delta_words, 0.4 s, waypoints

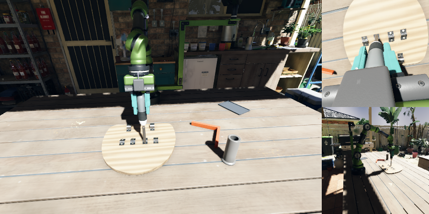R -72 253 458, 1 99 -17, -100 0 -5, 32. Camera 422, -1 47 88, 100 2 0

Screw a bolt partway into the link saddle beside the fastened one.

R down 5 tipaway 0 close 31
